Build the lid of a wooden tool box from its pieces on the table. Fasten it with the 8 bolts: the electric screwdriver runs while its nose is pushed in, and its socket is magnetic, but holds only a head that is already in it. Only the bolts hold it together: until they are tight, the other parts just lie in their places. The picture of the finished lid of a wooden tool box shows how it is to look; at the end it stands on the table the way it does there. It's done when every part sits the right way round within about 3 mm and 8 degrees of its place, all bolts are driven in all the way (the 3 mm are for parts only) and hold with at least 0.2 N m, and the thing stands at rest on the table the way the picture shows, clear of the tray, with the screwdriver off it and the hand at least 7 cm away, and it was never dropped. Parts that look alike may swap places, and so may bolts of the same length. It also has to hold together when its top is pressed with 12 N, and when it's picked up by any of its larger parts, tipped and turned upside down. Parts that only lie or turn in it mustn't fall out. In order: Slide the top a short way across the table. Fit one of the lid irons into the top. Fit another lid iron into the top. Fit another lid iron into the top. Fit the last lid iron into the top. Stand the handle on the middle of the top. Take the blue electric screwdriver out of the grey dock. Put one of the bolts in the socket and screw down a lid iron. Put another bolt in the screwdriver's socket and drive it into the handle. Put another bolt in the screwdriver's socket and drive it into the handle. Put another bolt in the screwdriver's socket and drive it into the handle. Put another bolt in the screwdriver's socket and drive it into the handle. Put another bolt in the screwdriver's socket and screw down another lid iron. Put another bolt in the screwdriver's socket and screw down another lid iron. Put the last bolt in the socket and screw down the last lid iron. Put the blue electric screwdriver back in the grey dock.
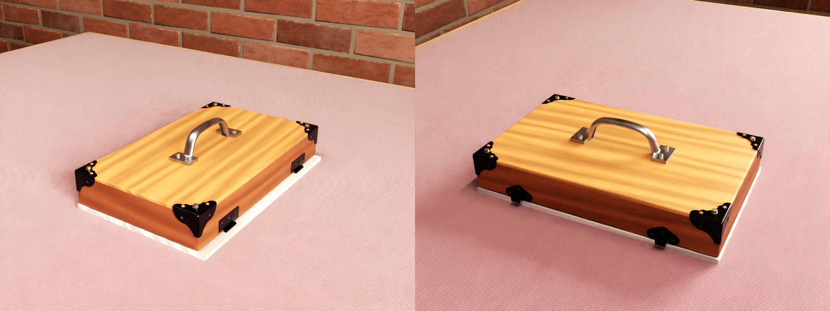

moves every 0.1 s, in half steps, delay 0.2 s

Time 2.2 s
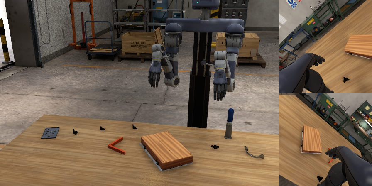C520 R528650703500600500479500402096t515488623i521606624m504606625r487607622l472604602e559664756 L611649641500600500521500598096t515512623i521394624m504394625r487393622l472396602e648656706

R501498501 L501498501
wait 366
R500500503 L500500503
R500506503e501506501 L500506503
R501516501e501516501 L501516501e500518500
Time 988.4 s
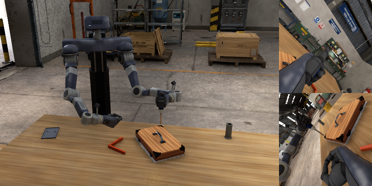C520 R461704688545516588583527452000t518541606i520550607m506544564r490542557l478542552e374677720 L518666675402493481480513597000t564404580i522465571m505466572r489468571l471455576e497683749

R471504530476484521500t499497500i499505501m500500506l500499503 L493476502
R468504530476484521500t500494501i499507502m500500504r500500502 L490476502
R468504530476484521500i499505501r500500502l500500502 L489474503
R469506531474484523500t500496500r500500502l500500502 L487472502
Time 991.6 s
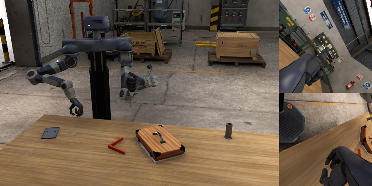C520 R376719716476590465594531515003t518533606i518560608m507543574r490540566l479539560e297648762 L470633675401485495493512599000t564404580i522465571m505466572r489468571l471455576e472688749

R440498462510464501500 L475484501500502500500
R445498462514466499500 L476486503500502500500
R448500462515466498500 L478486504500502500500
R452500460518468498500 L479486503500502500500
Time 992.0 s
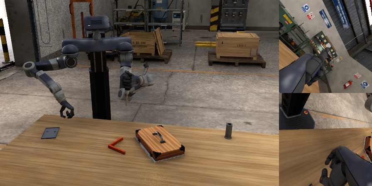C520 R363719708485593466587529541003t518533606i518560608m507543574r490540566l479539560e296640759 L464630674401484497495512599000t564404580i522465571m505466572r489468571l471455576e470688749

R458500460521470497500 L479486503500502500500
R461500460522470496500 L480488504500502500500
R462500461521470497500 L483490504
R464500462521472497500e533498430 L486490504500502500500
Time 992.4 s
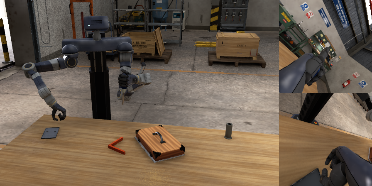C520 R352719698496598480573517566003t518533606i518560608m507543574r490540566l479539560e299641749 L458627675401483499497512599000t564404580i522465571m505466572r489468571l471455576e468688749

R465498464520474499500 L486490504
R467498468517476499500 L489490503
R473500473514480499500 L489490503
R477500477514484499500 L492492503500502500500
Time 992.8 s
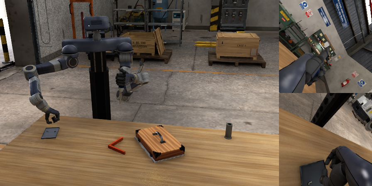C520 R345719690500600493560505580003t518533606i518560608m507543574r490540566l479539560e307641735 L455626675401483500498511599000t564404580i522465571m505466572r489468571l471455576e467688748

R482498481511486499500 L492492503
R486498485507488501500 L492494503
R490500491504492501500 L493494505
R496500496503496500500
